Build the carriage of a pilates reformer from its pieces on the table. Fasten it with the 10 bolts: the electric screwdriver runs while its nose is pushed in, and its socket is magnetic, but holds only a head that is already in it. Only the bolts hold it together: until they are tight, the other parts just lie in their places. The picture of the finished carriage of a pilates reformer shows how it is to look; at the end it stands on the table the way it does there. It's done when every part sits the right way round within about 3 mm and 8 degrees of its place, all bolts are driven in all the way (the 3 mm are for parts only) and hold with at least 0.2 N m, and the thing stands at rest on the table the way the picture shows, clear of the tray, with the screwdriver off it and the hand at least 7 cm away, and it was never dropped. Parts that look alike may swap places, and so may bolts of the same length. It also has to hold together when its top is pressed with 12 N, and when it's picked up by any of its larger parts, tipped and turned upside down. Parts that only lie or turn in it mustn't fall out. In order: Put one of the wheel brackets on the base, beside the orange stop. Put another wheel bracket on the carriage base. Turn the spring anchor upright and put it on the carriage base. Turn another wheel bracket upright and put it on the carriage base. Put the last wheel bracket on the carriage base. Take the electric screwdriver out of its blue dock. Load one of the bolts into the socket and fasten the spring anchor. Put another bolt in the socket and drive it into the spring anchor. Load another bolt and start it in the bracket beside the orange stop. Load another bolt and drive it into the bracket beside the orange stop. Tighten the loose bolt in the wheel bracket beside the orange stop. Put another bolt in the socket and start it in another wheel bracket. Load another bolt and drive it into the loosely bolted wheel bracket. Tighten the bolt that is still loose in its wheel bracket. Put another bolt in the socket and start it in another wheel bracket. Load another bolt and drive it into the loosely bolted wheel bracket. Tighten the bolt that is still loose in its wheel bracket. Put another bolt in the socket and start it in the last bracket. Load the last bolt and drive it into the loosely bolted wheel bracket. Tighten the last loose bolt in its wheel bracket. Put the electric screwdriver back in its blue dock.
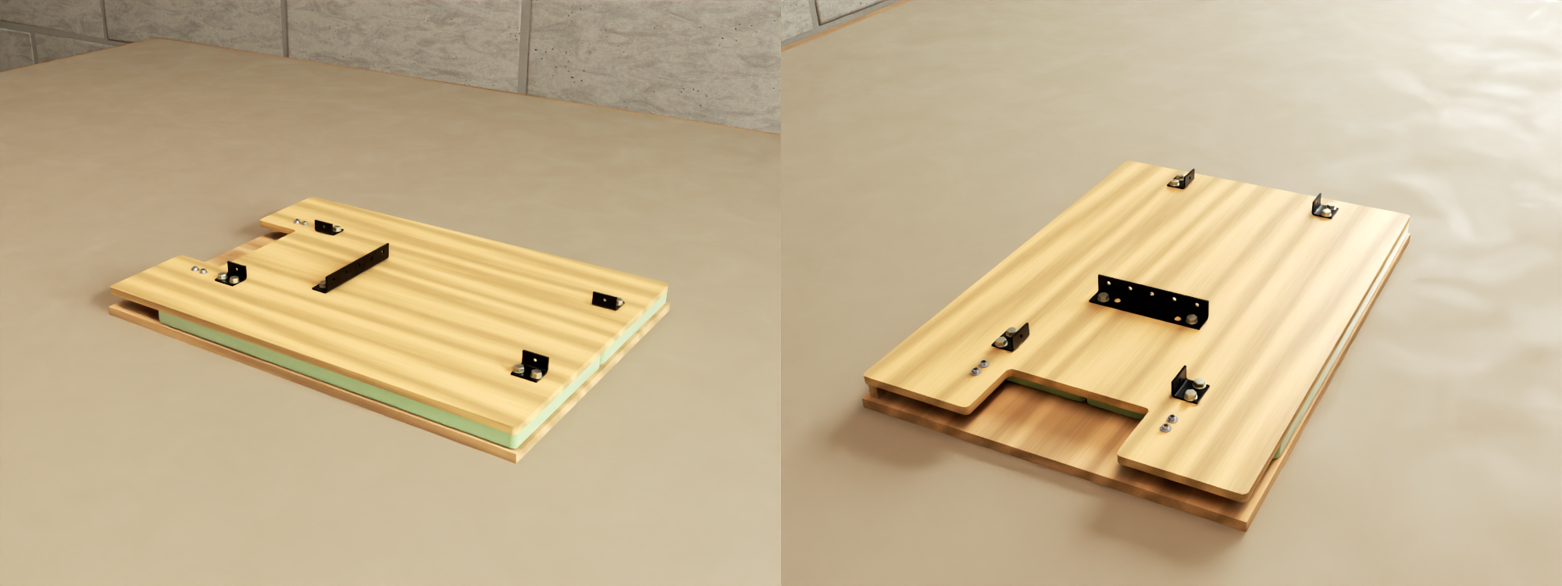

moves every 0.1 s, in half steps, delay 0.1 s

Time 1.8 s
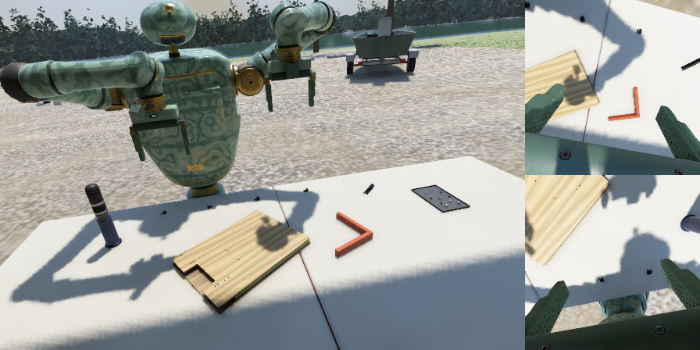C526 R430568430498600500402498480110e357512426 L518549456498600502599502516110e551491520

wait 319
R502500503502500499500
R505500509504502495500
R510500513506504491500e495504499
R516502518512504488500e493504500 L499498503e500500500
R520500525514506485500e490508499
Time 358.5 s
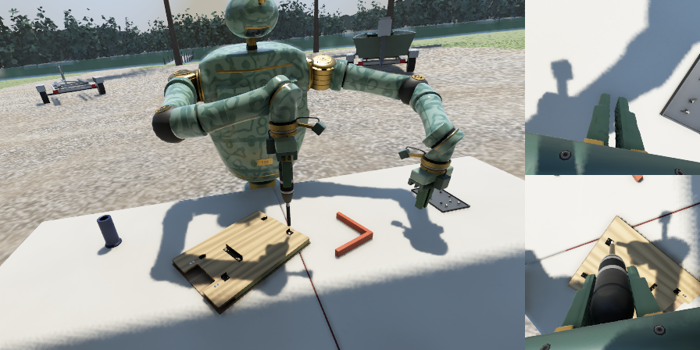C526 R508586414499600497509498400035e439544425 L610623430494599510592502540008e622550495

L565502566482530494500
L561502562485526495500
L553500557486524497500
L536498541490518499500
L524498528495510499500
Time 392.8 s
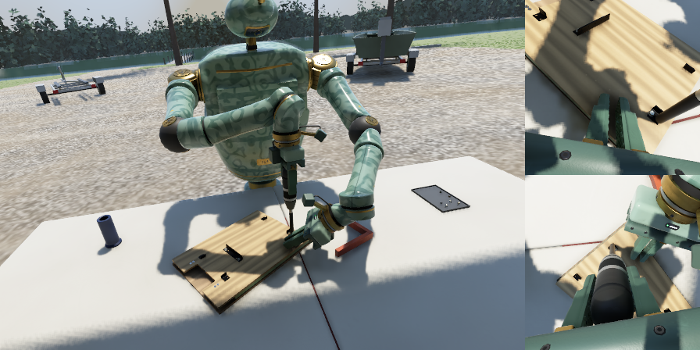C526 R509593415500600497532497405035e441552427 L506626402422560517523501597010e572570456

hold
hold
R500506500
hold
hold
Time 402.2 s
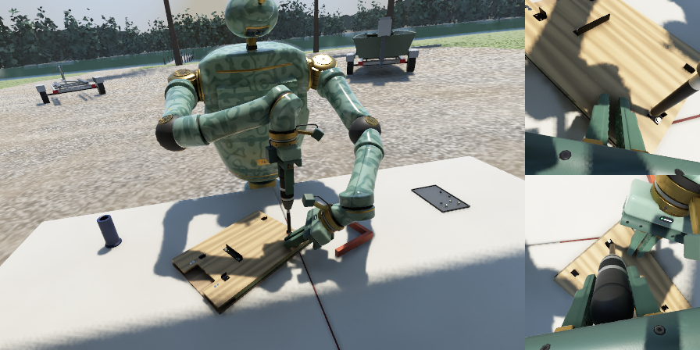C526 R507592414500600497532497405035e439551426 L506626402422559517523501597010e572570456

R498502501
R500502500e502510503
R500502500
R501502502
R501504502
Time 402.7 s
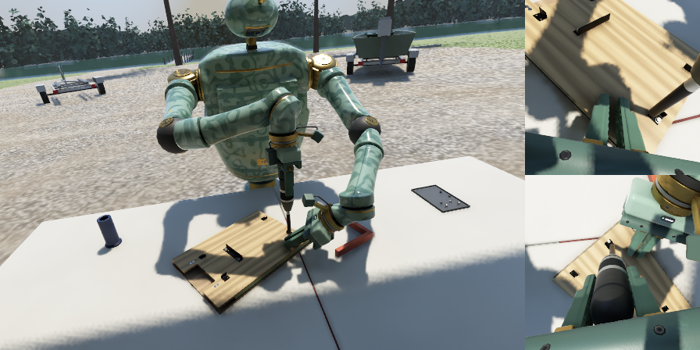C526 R507593414500600497532497405035e439553427 L506626401422559517523501597010e572570456

R501506502
R500508500
hold
R498508501
hold
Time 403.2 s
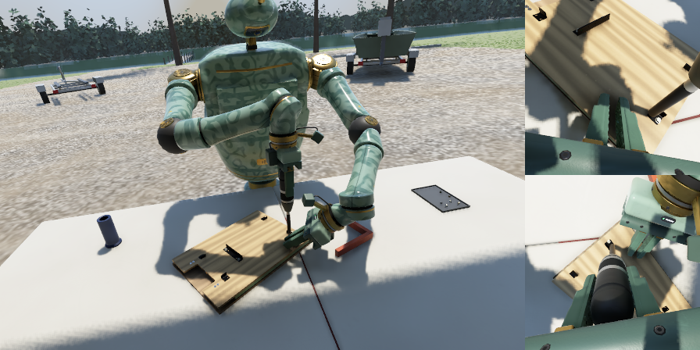C526 R507594414500600497532497405035e439553427 L506626402422560517523501597010e572570456

hold
R500506500
R499508498
hold
R500508500
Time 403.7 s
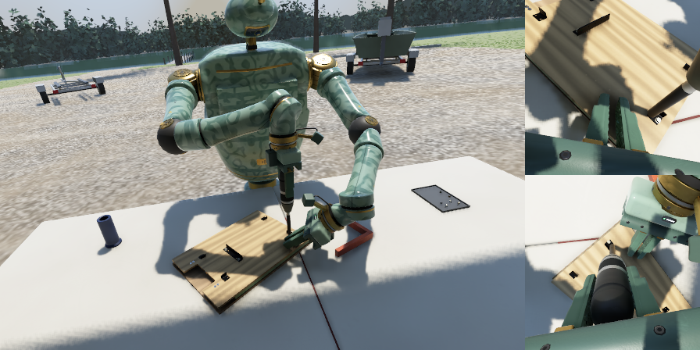C526 R507594414500600497532497405035e439554427 L506626402422560517523501597010e572570456

hold
R498508501
hold
hold
R500508500
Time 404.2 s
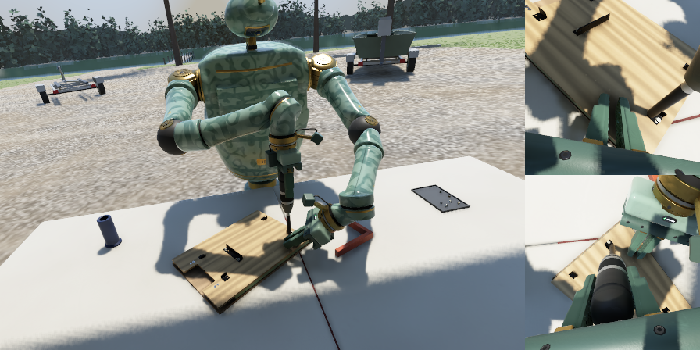C526 R507595414501600497532497405035e439554427 L506626402422559517523501597010e572570456

R500510500
R500506500
hold
hold
hold
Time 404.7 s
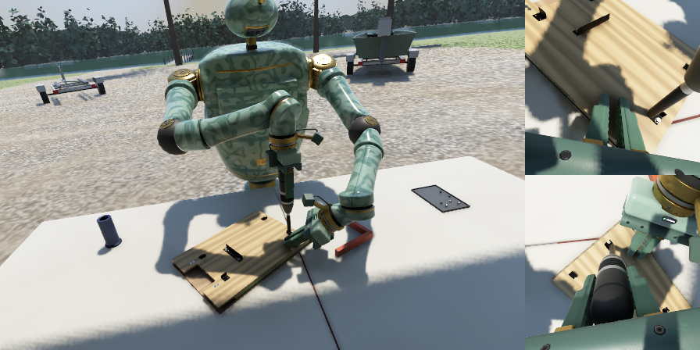C526 R507595414500600497533497406035e439554427 L506626402422560517523501597010e572570456

hold
hold
hold
hold
hold
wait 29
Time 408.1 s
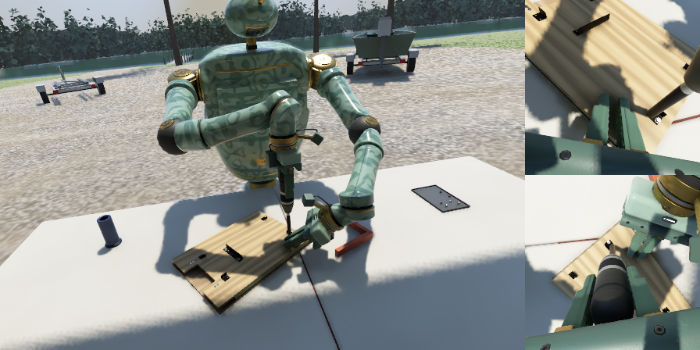C526 R507595414500600497532497405035e439554427 L506626402422560517523501597010e572570456

hold
hold
hold
hold
hold
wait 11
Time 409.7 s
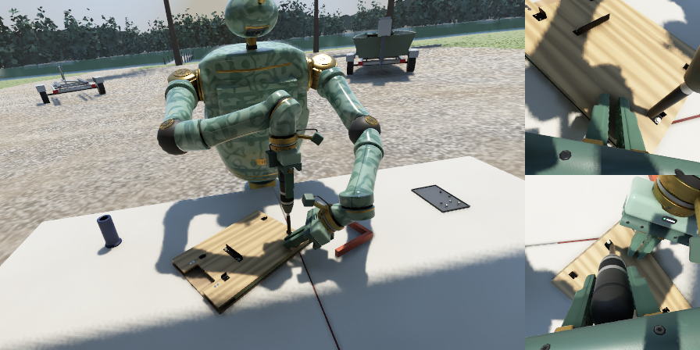C526 R507595414500600497532497405035e439554427 L506626402422560517523501597010e572570456

hold
hold
hold
hold
hold
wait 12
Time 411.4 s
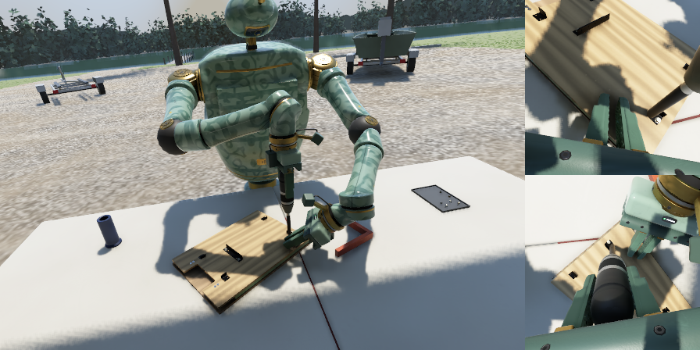C526 R507595414500600497532497405035e439554427 L506626402422560517523501597010e572570456

hold
hold
hold
hold
hold
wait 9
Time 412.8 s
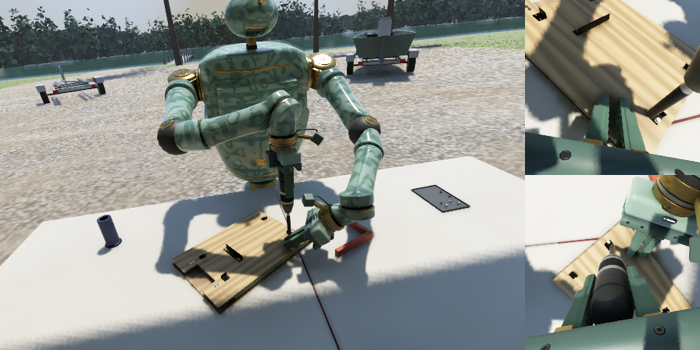C526 R507595414500600497532497405035e439554427 L506626402422560517523501597010e572570456

R500504500
R500500500
R500496500
R500490500
R498482501 L501506502
R498472501 L504502502
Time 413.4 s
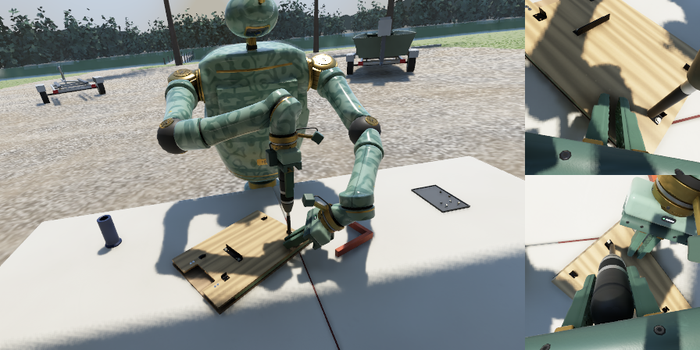C526 R507594414500600497532497405035e439553427 L506626401421559517523501597010e572570456

R500470500 L507496503
R501476502 L513484499
R501480502 L526470493
R501488502 L541466494499498498500
L558472495500494496500
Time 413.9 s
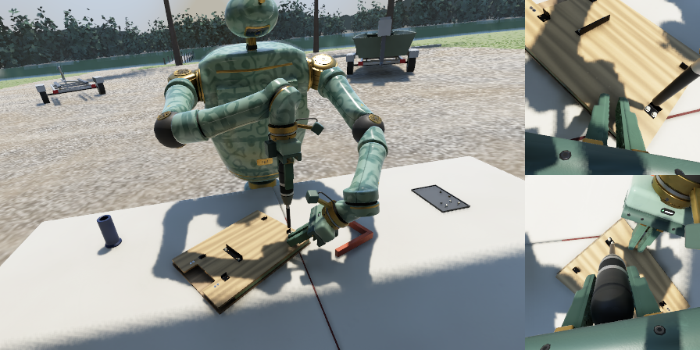C526 R507588414500600497532497405035e439548426 L509623401422560517522501597010e575569456

L574482495499490491500
L585492498498486485500
L591500499497482483500
L594504497498480480500
L597504498499480479500
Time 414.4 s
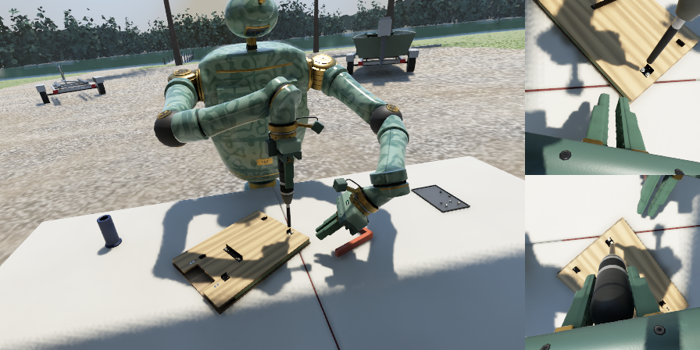C526 R508587414500600497532497405035e439547426 L530619399427568508512501599010e590564462

L599502501499480479500e553472529
L601504509499480479500
L598506515501480478500
L598508523503480477500
L595506529504478479500
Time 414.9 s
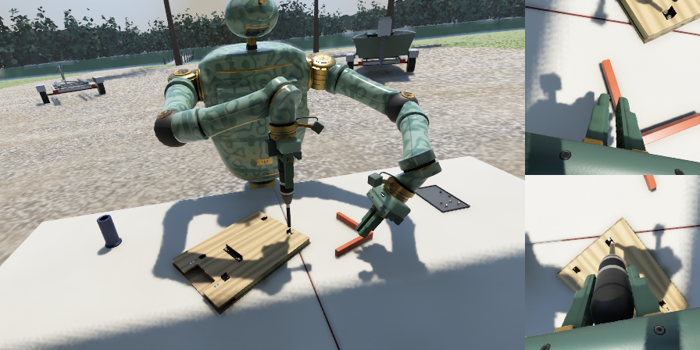C526 R508587414500600497532497405035e439547426 L557620400442581494492502600010e605558471

L592504533504478479500
L592504536505478478500
L591504538507478477500
L592504540507478477500
L590502541508478479500
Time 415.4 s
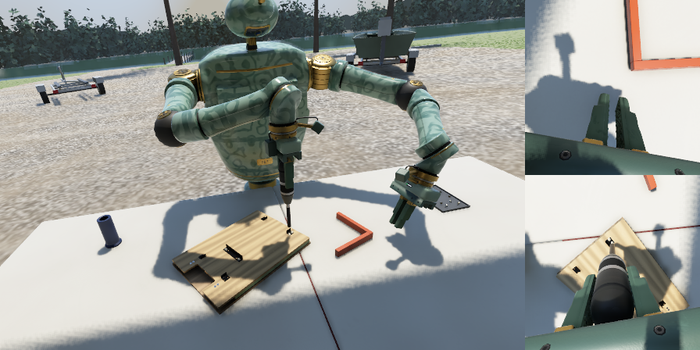C526 R508587414500600497532497405035e439547426 L583622409462592488472501596010e616552483

L590504541509478480500
L587504548509478480500
L583502555509480480500
L578500563509480480500
L574500568512480481500
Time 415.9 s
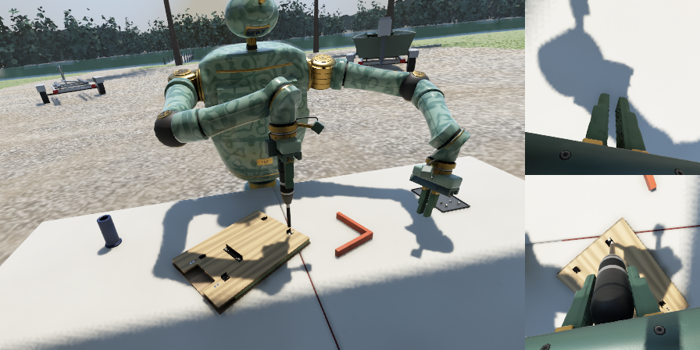C526 R508587414500600497532497405035e439547426 L607623421482598489453501588010e623547495

L571502571513480483500
L573502570513478483500
L565502566512480486500
L558502561512484486500
L546502549510486489500
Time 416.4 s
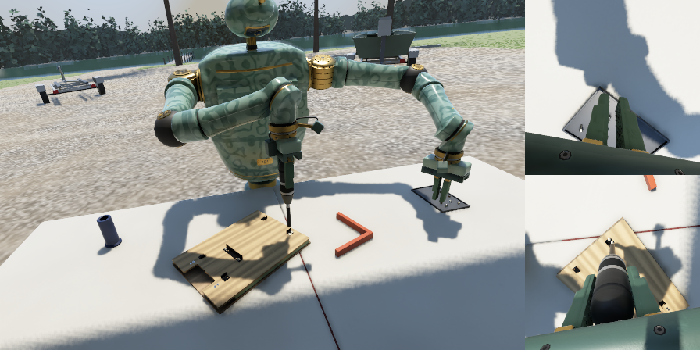C526 R508587414500600497532497405035e439547426 L627624439500600498437501577010e627543507

L531500532508490493500
L519498519
hold
hold
hold
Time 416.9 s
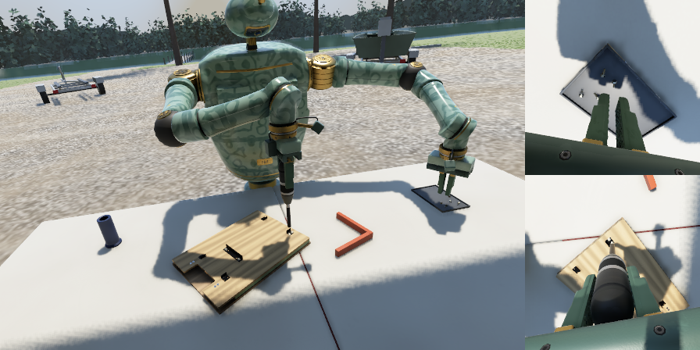C526 R508587414500600497532497405035e439547426 L635624447505600504431501573010e628542511

hold
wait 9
L501504502
L501508502
L499514503
L497520502
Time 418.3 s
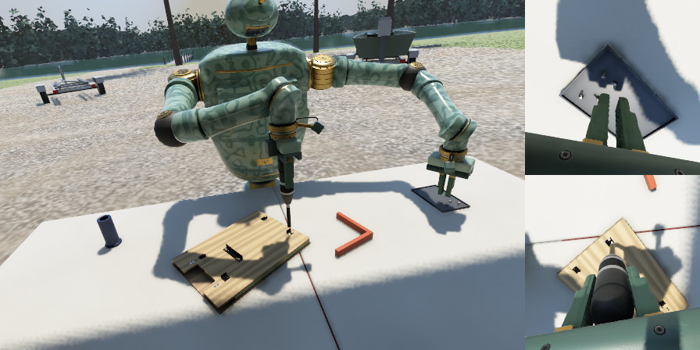C526 R508587414500600497532497405035e439547426 L635625447505600504431501573010e627542510

L498522501
L499522503e499500491
L499518503499500498500
L500512500
L500508500
